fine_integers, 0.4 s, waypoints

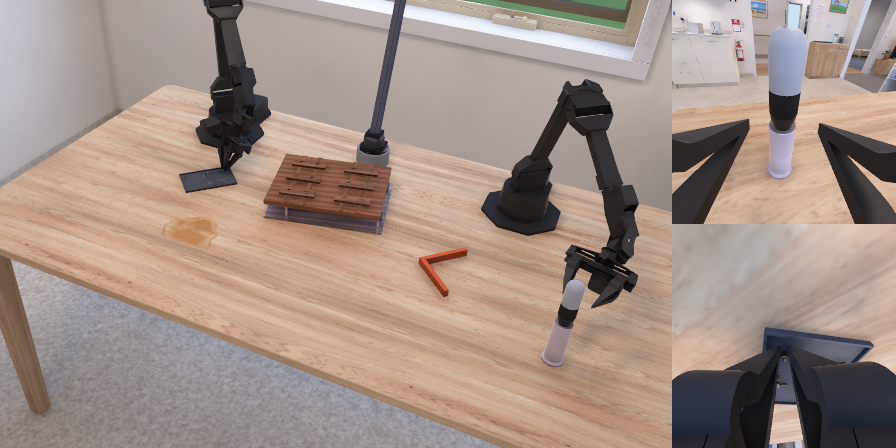R 267 -361 17, 34 -19 -92, 50 87 1, 6. L 525 666 142, 92 -27 -29, -28 -96 0, 62. Camera 1721 614 1085, -74 -31 -59, -42 91 4
26707,-36093,1689,7103,26546,-1377,616,52527,66643,14162,23709,-3426,17579,6236

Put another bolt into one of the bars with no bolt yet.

28807,-33195,4931,9114,27226,-209,0,52527,66641,14175,23711,-3441,17593,6237
